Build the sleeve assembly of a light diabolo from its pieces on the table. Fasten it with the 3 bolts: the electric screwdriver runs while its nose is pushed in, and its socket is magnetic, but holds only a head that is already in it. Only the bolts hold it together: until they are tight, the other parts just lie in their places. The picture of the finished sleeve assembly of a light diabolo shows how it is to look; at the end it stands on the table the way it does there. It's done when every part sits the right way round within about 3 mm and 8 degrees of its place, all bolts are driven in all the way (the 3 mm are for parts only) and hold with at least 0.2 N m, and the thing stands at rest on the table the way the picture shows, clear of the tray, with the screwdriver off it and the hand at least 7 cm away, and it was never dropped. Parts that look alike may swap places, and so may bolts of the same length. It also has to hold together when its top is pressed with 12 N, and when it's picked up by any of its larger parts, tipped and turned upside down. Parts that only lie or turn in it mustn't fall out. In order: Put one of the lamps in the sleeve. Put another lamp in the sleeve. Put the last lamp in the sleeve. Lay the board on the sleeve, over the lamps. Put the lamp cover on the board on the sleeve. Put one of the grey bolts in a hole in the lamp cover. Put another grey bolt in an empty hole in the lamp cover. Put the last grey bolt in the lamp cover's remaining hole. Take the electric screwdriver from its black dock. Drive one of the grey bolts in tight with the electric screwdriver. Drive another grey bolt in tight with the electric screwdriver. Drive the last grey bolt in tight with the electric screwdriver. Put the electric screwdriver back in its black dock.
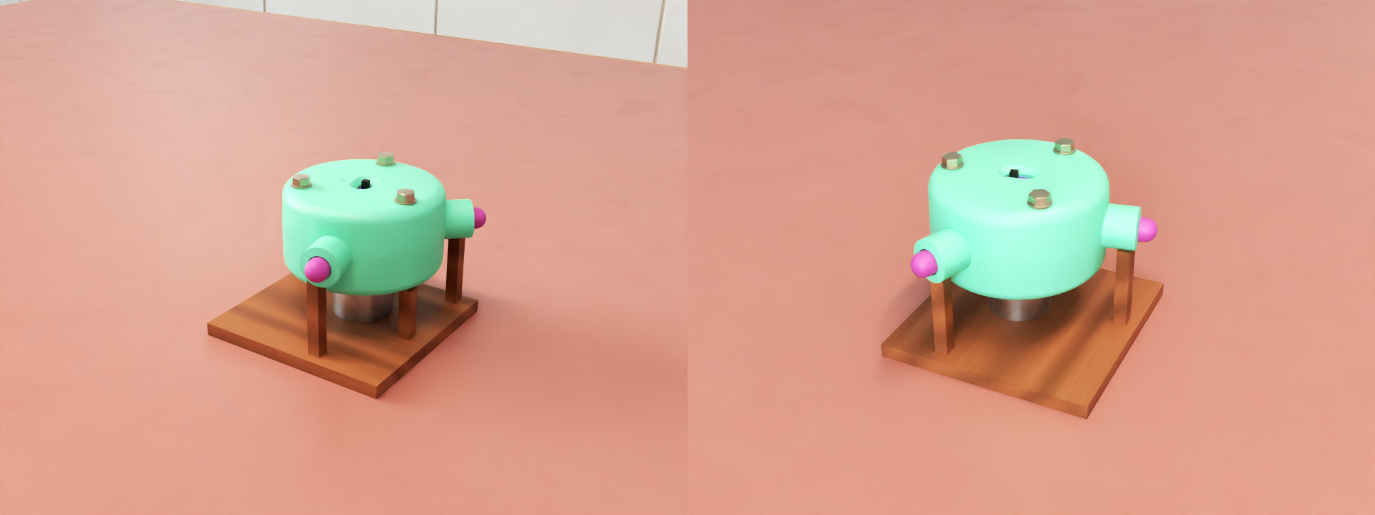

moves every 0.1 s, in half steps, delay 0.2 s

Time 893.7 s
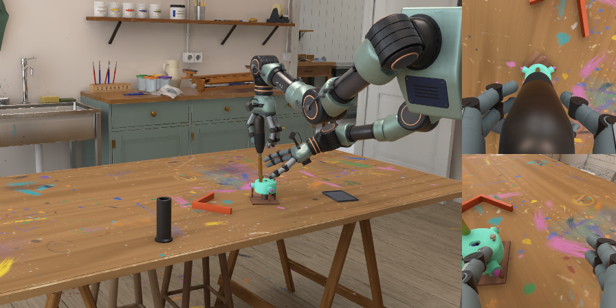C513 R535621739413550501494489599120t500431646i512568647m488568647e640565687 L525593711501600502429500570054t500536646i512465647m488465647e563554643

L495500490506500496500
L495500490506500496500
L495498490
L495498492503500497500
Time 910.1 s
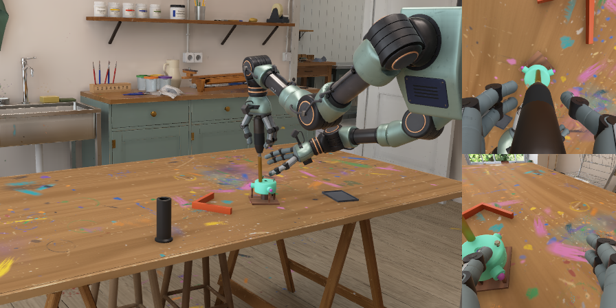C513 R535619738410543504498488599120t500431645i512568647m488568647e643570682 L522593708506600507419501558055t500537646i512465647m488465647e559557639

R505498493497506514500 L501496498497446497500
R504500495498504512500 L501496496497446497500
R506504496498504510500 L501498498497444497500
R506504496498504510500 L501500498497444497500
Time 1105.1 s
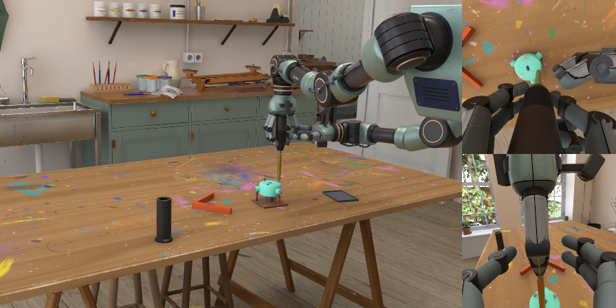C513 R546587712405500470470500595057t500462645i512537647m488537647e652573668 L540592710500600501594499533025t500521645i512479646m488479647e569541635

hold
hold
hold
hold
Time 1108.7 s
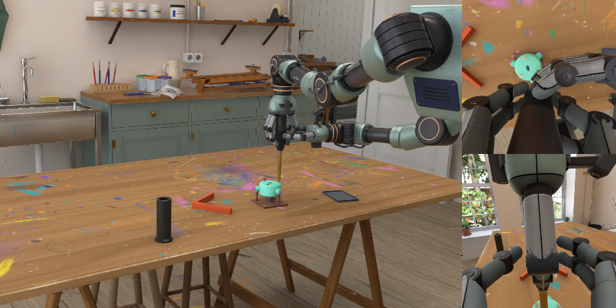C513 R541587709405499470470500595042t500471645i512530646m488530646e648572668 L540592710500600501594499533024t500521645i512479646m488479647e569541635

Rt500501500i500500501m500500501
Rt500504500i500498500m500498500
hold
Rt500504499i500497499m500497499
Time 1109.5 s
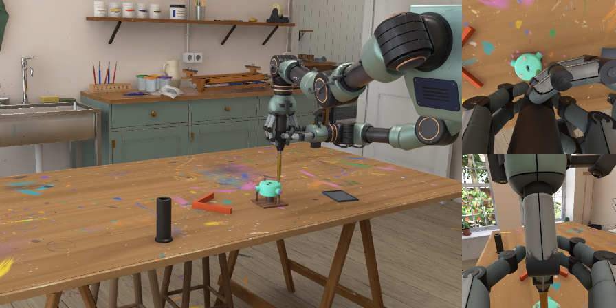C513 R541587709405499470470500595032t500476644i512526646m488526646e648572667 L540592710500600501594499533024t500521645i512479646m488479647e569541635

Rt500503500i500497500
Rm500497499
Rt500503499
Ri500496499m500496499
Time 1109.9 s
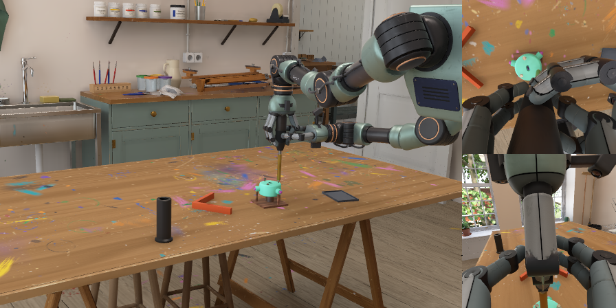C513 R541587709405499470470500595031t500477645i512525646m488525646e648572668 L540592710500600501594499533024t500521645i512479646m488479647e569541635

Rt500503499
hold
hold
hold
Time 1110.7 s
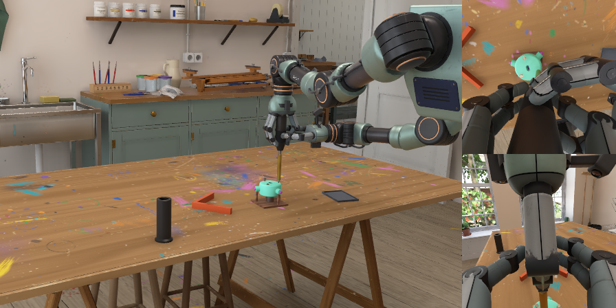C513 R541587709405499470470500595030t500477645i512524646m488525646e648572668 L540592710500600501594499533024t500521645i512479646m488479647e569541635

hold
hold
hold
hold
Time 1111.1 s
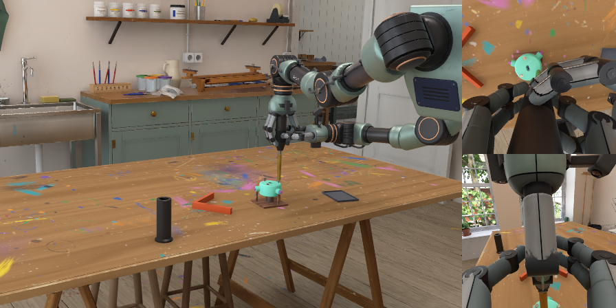C513 R541587709405499470470500595030t500477645i512524646m488525646e648572668 L540592710500600501594499533024t500521645i512479646m488479647e569541635

hold
hold
hold
hold
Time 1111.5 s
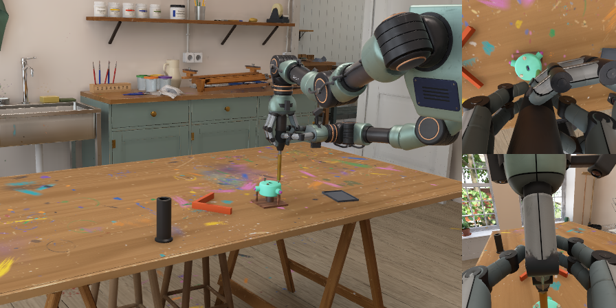C513 R541587709405499470470500595030t500477645i512524646m488525646e648572668 L540592710500600501594499533024t500521645i512479646m488479647e569541635

hold
hold
hold
hold
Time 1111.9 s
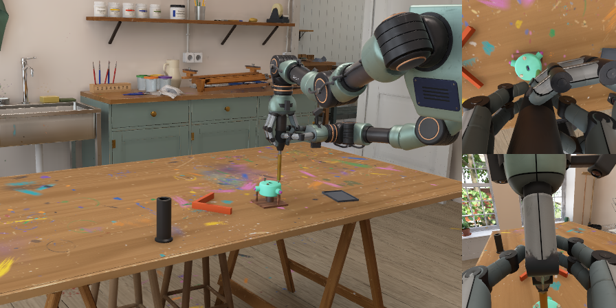C513 R541587709405499470470500595030t500477645i512524646m488525646e648572668 L540592710500600501594499533024t500521645i512479646m488479647e569541635

hold
hold
Rt500504499
hold
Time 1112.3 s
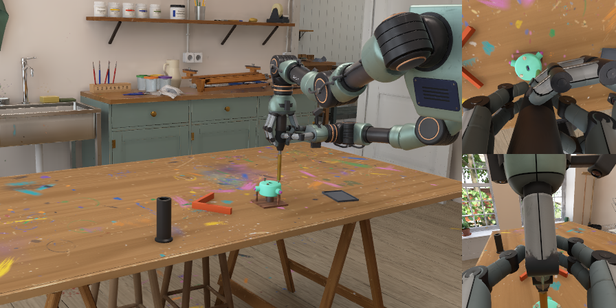C513 R541587709405499470470500595030t500477645i512524646m488525646e648572668 L540592710500600501594499533024t500521645i512479646m488479647e569541635

hold
Lt500493498
hold
hold
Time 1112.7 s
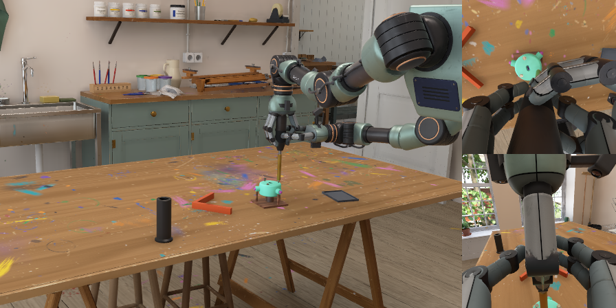C513 R541587709405499470470500595030t500477645i512524646m488525646e648572668 L540592710500600501594499533024t500521645i512479646m488479647e569541635

hold
hold
hold
hold
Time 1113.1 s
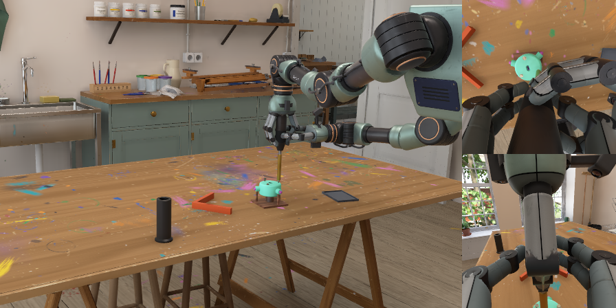C513 R541587709405499470470500595030t500477645i512524646m488525646e648572668 L540592710500600501594499533025t500521645i512479646m488479647e569541635

hold
hold
Rm500497500
hold
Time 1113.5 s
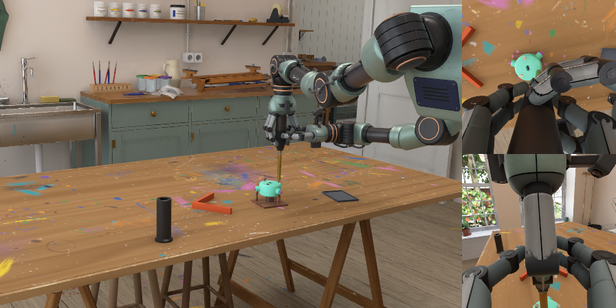C513 R541587709405499470470500595030t500477645i512524646m488525646e648572668 L540592710500600501594499533025t500521645i512479646m488479647e569541635

hold
hold
Rm500496499
hold
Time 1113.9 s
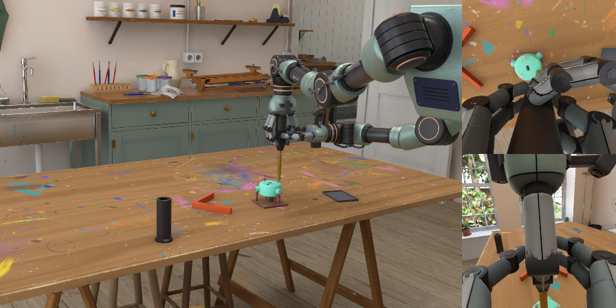C513 R541587709405499470470500595030t500477645i512524646m488525647e648572668 L540592710500600501594499533025t500521645i512479646m488479647e569541635

hold
hold
hold
hold
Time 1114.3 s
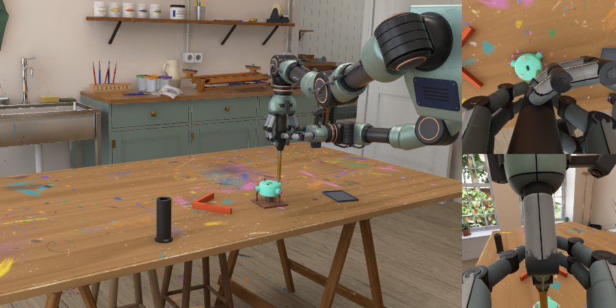C513 R541587709405499470470500595030t500477645i512524646m488525647e648572668 L540592710500600501594499533025t500521645i512479646m488479647e569541635

Lm500506498
hold
hold
Li500505499
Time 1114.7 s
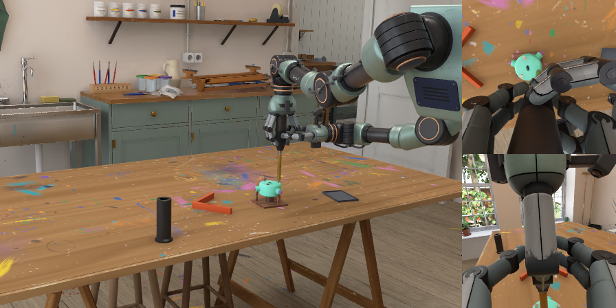C513 R541587709405499470470500595030t500477645i512524646m488525647e648572668 L540592710500600501594499533025t500521645i512479646m488479647e569541635

hold
hold
hold
Ri500496499 Lt500492497i500506498
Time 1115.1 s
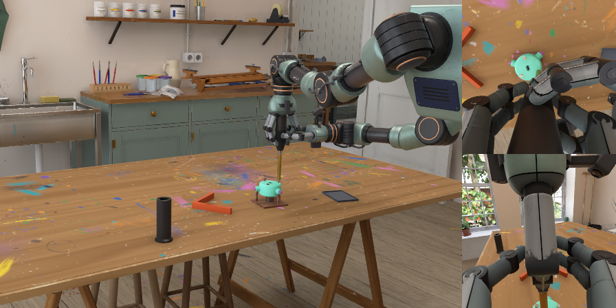C513 R541587709405499470470500595030t500477645i512524646m488525647e648572668 L540592710500600501594499533025t500521645i512479647m488479647e569541635

Rt500508498i500493499m500493499 L501500496t500488495i500509497m500509497
Rt500512496i500490497m500490497 Lt500487495i500510497
R501498496 L501502496m500510497
R501500498t500512496i500489497m500489497 L501504496
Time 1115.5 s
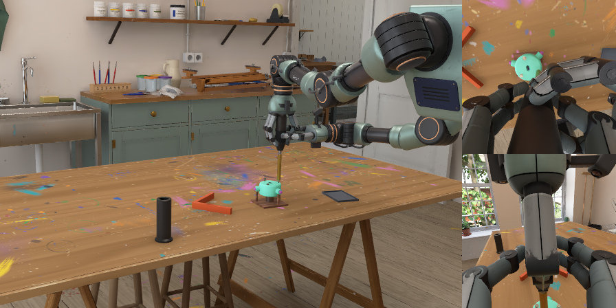C513 R541587709405499470470500595030t500478645i512524646m488525647e648572668 L540592710500600501594499533024t500520645i512479646m488480647e569541635

R501502496 L501506496
R503502497 L501506496
L501506496
L501506496
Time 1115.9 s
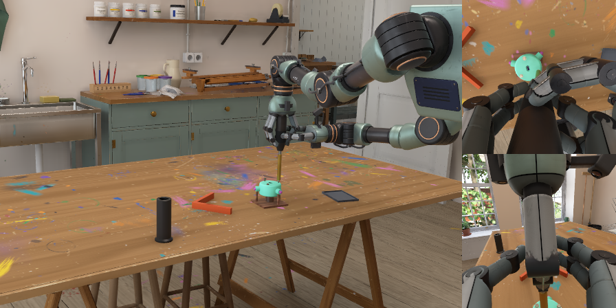C513 R541587709405499470470500595028t500478645i512524646m488524646e648572668 L540592710500600501594500533023t500520645i512480646m488480646e569541635

R501500496
L501504496
hold
hold
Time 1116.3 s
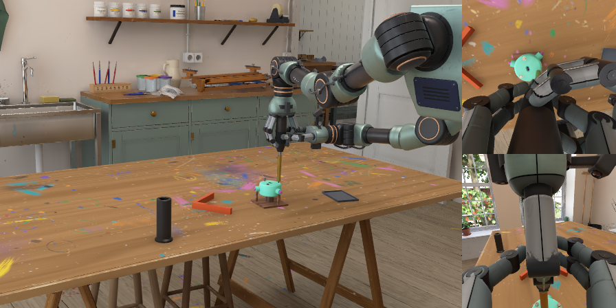C513 R541588709405499470470500595028t500478645i512524646m488524646e648572668 L540593710500600501594500533023t500520645i512480646m488480646e569542635

hold
hold
hold
hold
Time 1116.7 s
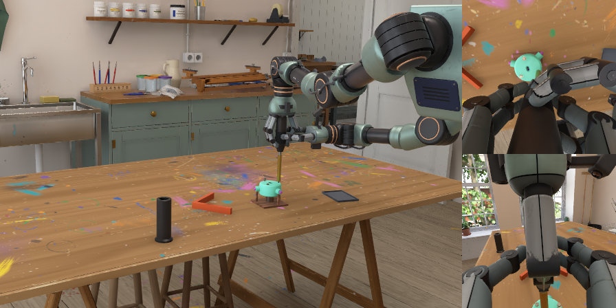C513 R541588709405499470470500595028t500479645i512524646m488524646e648572668 L540593710500600501594500533023t500520645i512480646m488480646e569542635

hold
hold
hold
hold
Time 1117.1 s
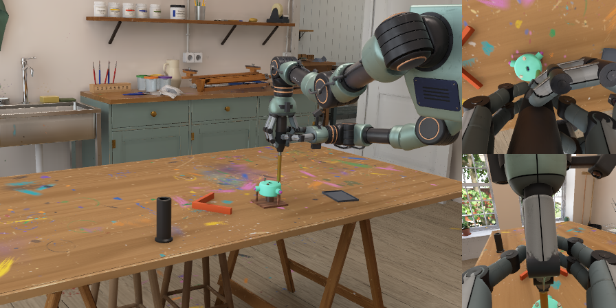C513 R541588709405499470470500595028t500479645i512524646m488524646e648572668 L540593710500600501594500533023t500520645i512480646m488480646e569542635

hold
hold
hold
hold
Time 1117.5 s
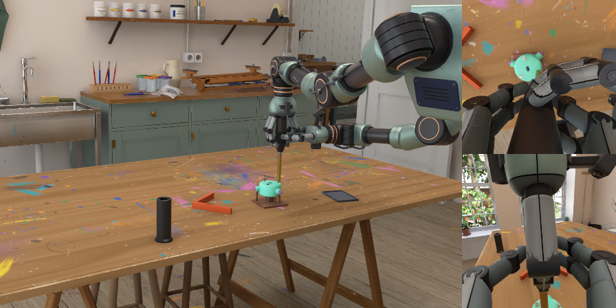C513 R541588709405499470470500595028t500479645i512524646m488524646e648572668 L540593710500600501594500533023t500520645i512480646m488480646e569542635

hold
hold
hold
hold
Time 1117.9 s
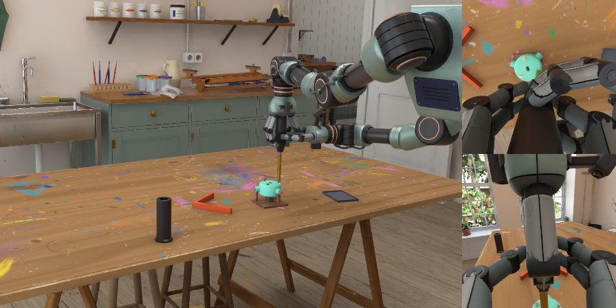C513 R541588709405499470470500595028t500479645i512524646m488524646e648572668 L540593710500600501594500533023t500520645i512480646m488480646e569542635

hold
hold
hold
hold
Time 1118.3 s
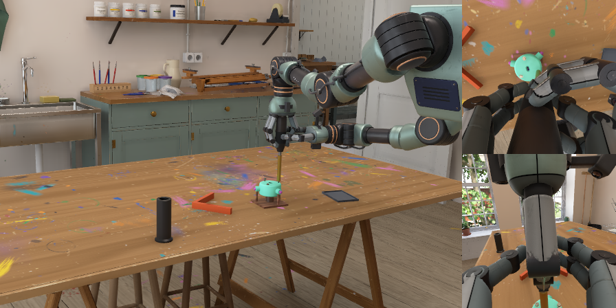C513 R541588709405499470470500595028t500479645i512524646m488524646e648572668 L540593710500600501594500533023t500520645i512480646m488480646e569542635

hold
hold
hold
hold
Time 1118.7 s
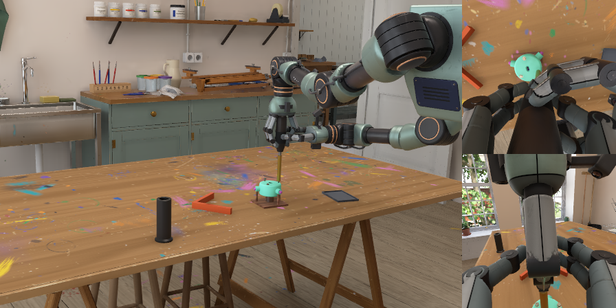C513 R541588709405499470470500595028t500479645i512524646m488524646e648572668 L540593710500600501594500533023t500520645i512480646m488480646e569542635

hold
hold
hold
hold
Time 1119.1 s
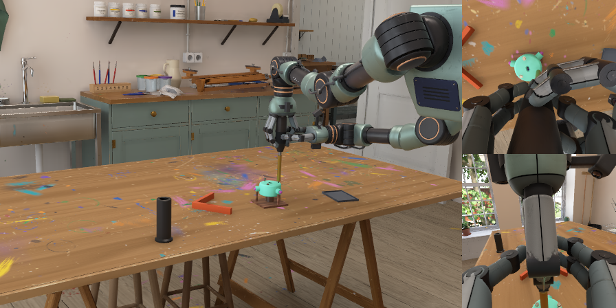C513 R541588709405499470470500595028t500479645i512524646m488524646e648572668 L540593710500600501594500533023t500520645i512480646m488480646e569542635

hold
hold
hold
hold
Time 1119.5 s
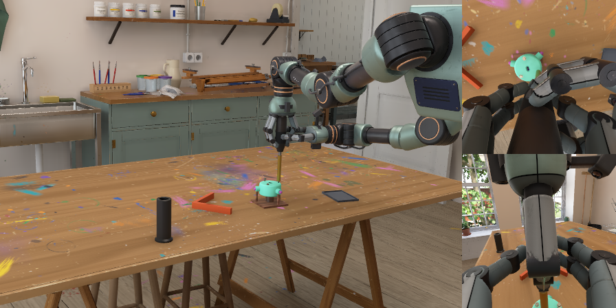C513 R541588709405499470470500595028t500479645i512524646m488524646e648572668 L540593710500600501594500533023t500520645i512480646m488480646e569542635

hold
hold
hold
hold
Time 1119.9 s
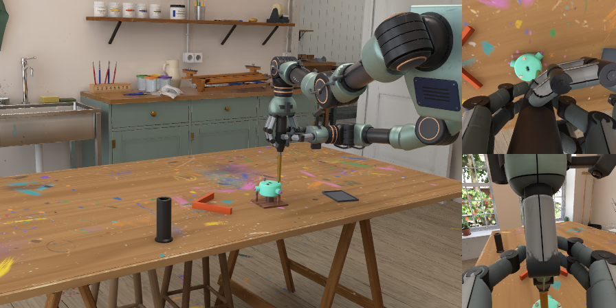C513 R541588709405499470470500595028t500479645i512524646m488524646e648572668 L540593710500600501594500533023t500520645i512480646m488480646e569542635

hold
hold
hold
hold
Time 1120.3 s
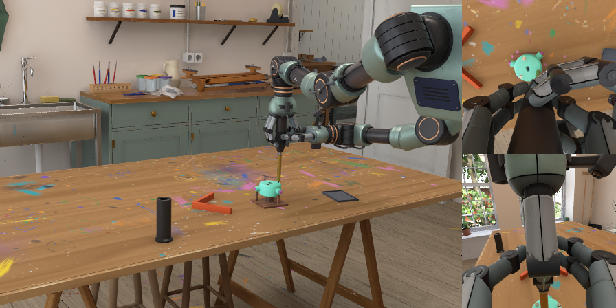C513 R541588709405499470470500595028t500479645i512524646m488524646e648572668 L540593710500600501594500533023t500520645i512480646m488480646e569542635

hold
hold
hold
hold
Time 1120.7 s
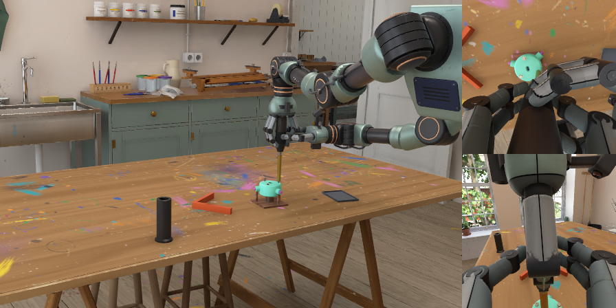C513 R541588709405499470470500595028t500479645i512524646m488524646e648572668 L540593710500600501594500533023t500520645i512480646m488480646e569542635

hold
hold
hold
hold
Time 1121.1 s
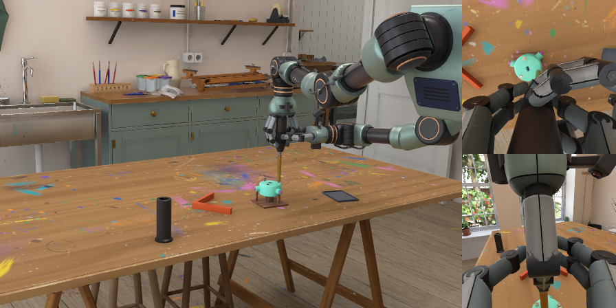C513 R541588709405499470470500595028t500479645i512524646m488524646e648572668 L540593710500600501594500533023t500520645i512480646m488480646e569542635

hold
hold
hold
hold
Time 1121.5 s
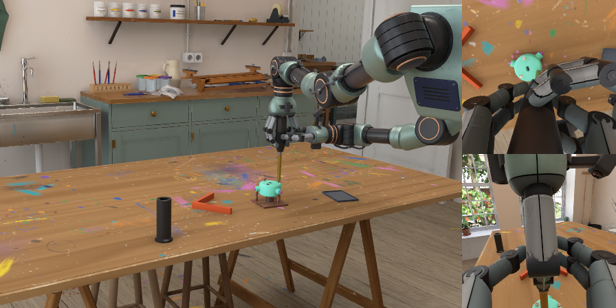C513 R541588709405499470470500595028t500479645i512524646m488524646e648572668 L540593710500600501594500533023t500520645i512480646m488480646e569542635

hold
hold
hold
hold
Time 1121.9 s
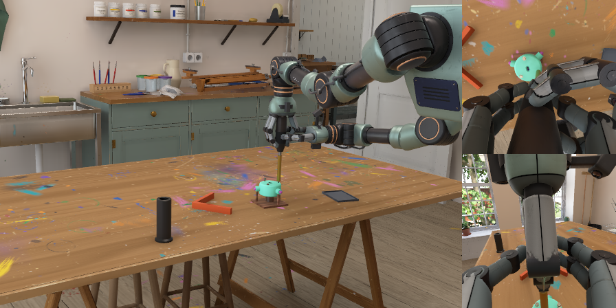C513 R541588709405499470470500595028t500479645i512524646m488524646e648572668 L540593710500600501594500533023t500520645i512480646m488480646e569542635

hold
hold
L501504496i500510497
R501498498 L501506496
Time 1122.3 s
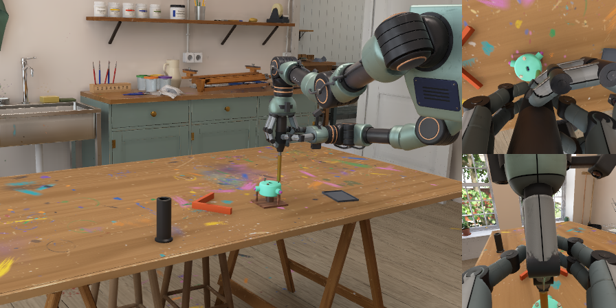C513 R541588709405499470470500595028t500479645i512524646m488524646e648572668 L540593710500600501594500533023t500520645i512480646m488480646e569542635

R503500499 L499508496
hold
R501500498 L501508496
hold
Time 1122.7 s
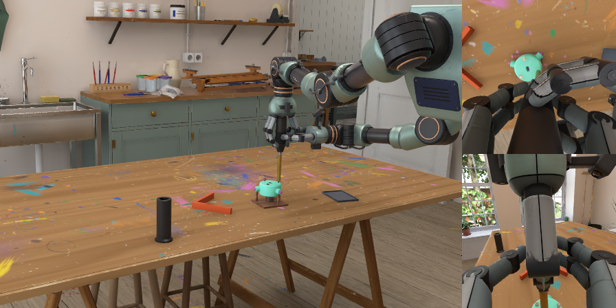C513 R541588709405499470470500595028t500478645i512524646m488524647e648572668 L540593710500600501594500533023t500520645i512480646m488480646e569542635

R503498499
L501508496
hold
Rt500511497
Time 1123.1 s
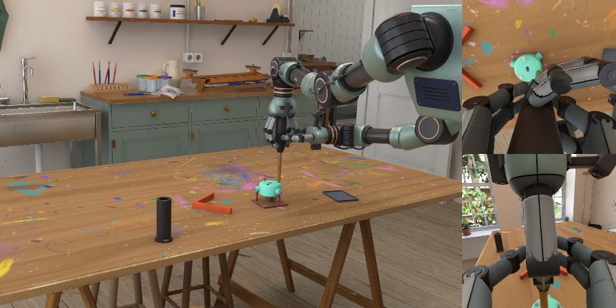C513 R541588709405499470470500595028t500478645i512524646m488524647e648571668 L540593710500600501594500533023t500520645i512480646m488480646e569541635

hold
R503498497 L501506496t500488496
Rt500511496
R501500496
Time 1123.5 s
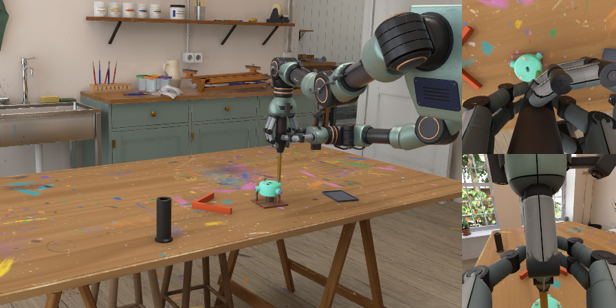C513 R541588709405499470470500595029t500478645i512524646m488524647e648571668 L540594710500600501594500533023t500520645i512480646m488480646e569541635

hold
hold
hold
hold
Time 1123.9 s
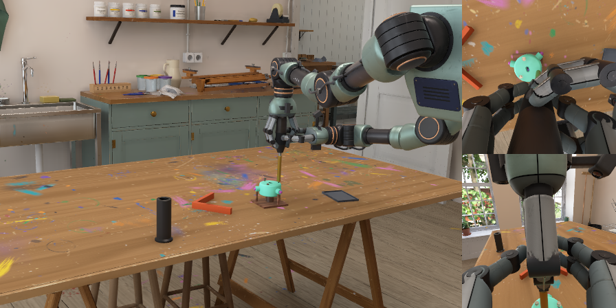C513 R541589709405499470470500595028t500479645i512524646m488525647e648571668 L540594710500600501594500533023t500520645i512480646m488480646e569541635

hold
hold
hold
hold
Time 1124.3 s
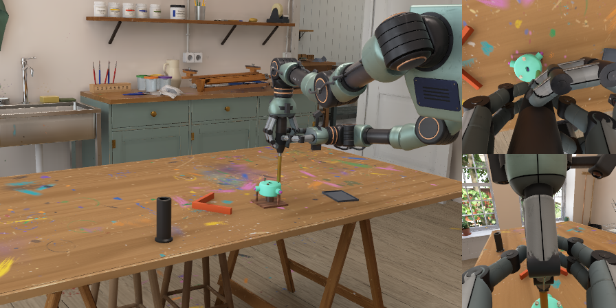C513 R541589709405499470470500595028t500479645i512524646m488525647e648571668 L540594710500600501594500533023t500520645i512480646m488480646e569541635

hold
hold
hold
hold
